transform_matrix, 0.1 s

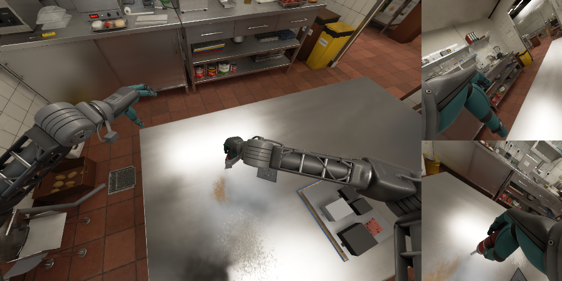R 487 -68 919, -6 4 -100, 96 29 -5, 33, tips 15 22 124, 24 68 125, 7 71 125, -10 43 55. L 567 243 1104, 43 -17 -88, -83 30 -47, 96, tips 15 12 123, 21 -106 124, 4 -106 125, -13 -107 122. Base. Head 3 59. Camera 228 3 1472, 51 2 -86, 4 -100 0
right matrix: -0.290 0.955 -0.063 0.487 0.955 0.293 0.042 -0.068 0.059 -0.048 -0.997 0.919; gripper: 0.033; thumb: 0.015 0.022 0.124; index: 0.024 0.068 0.125; middle: 0.007 0.071 0.125; ring: -0.010 0.043 0.055
left matrix: -0.346 -0.832 0.434 0.567 -0.938 0.300 -0.174 0.243 0.015 -0.467 -0.884 1.104; gripper: 0.096; thumb: 0.015 0.012 0.123; index: 0.021 -0.106 0.124; middle: 0.004 -0.106 0.125; ring: -0.013 -0.107 0.122
base: 0.000 0.000 0.000
head: 0.044 1.031

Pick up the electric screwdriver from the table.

right matrix: -0.289 0.955 -0.063 0.487 0.956 0.292 0.042 -0.067 0.058 -0.048 -0.997 0.906; gripper: 0.034; index: 0.024 0.069 0.125
left matrix: -0.347 -0.832 0.434 0.567 -0.938 0.300 -0.174 0.243 0.015 -0.467 -0.884 1.104; ring: -0.013 -0.107 0.121
